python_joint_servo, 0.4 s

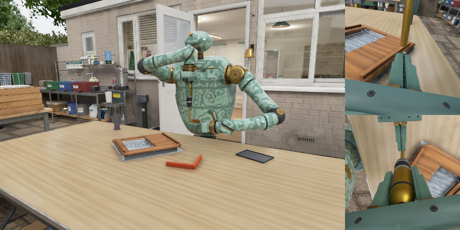R joints 112 -2 -79 94 -122 124 135, 377 83 1047, 0 0 -100, 98 18 0, 30. L joints 19 49 -35 114 142 -59 103, 375 92 873, -1 -99 -13, -99 2 -11, 2. Torso joints 260. Base. Camera 1456 730 1182, -80 -56 -19, -57 82 -2
right.servo_j([1.948, -0.041, -1.375, 1.646, -2.122, 2.171, 2.363])
right.gripper.move(0.030)
left.servo_j([0.336, 0.864, -0.608, 1.984, 2.478, -1.026, 1.803])
left.gripper.move(0.002)
torso.move(0.260)
base.move(0.000, 0.000, 0.000)

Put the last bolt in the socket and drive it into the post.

right.servo_j([1.949, -0.041, -1.374, 1.647, -2.123, 2.171, 2.364])
right.gripper.move(0.018)
left.servo_j([0.341, 0.839, -0.628, 1.964, 2.516, -1.014, 1.856])
left.gripper.move(0.000)
